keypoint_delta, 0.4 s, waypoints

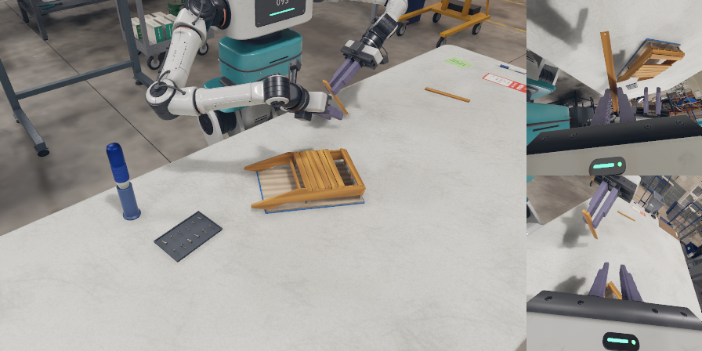R 199 635 1050, 65 57 51, 74 -32 -59, 26. L 215 633 1205, -65 58 -50, 55 -10 -83, 16. Base. Camera 809, 0 63 77, 100 0 0

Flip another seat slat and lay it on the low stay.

R484515523530409535527424513 L524491468470416480472412470 B500500500
